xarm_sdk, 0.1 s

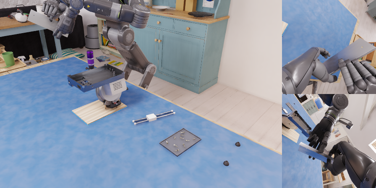R 525 121 363, 57 19 -80, 27 87 41, 0, tips 17 41 106, 19 52 107, 7 45 63, -10 43 56, -22 41 51. L 489 142 335, -16 -91 -37, -59 -22 78, 75, tips 15 -2 125, 24 -91 125, 7 -92 125, -10 -40 66, -21 -39 59. Base. Camera 1047 1339 621, -61 -62 -49, -71 70 0
right.set_servo_cartesian([525.1, 120.9, 363.0, 152.7, 26.6, 149.6])
right.set_gripper_position(0)
right.move_thumb(17.4, 40.9, 106.2)
right.move_index(19.3, 52.4, 107.4)
right.move_middle(6.6, 44.8, 62.7)
right.move_ring(-10.1, 42.6, 55.9)
right.move_little(-21.8, 41.3, 50.9)
left.set_servo_cartesian([489.1, 142.3, 335.1, 115.6, -30.2, -23.5])
left.set_gripper_position(660)
left.move_thumb(14.7, -2.0, 124.5)
left.move_index(23.8, -91.3, 125.1)
left.move_middle(6.6, -91.7, 125.1)
left.move_ring(-9.8, -39.9, 65.9)
left.move_little(-21.3, -39.4, 59.2)
base.move(0.0, 0.0, 0.0)

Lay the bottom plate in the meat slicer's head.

right.set_servo_cartesian([525.0, 121.0, 363.3, 152.7, 26.6, 149.6])
right.move_thumb(19.3, 51.9, 100.1)
right.move_index(22.1, 39.5, 97.4)
right.move_middle(6.6, 44.9, 62.7)
right.move_ring(-10.7, 42.1, 56.4)
right.move_little(-21.1, 40.6, 51.5)
left.set_servo_cartesian([489.0, 142.2, 335.1, 115.7, -30.2, -23.5])
left.set_gripper_position(593)
left.move_thumb(14.7, -7.0, 124.5)
left.move_index(23.8, -84.3, 125.1)
left.move_middle(6.6, -85.7, 125.1)
left.move_ring(-9.9, -39.9, 65.9)
left.move_little(-21.1, -39.7, 59.3)
base.move(0.0, 0.2, 0.0)
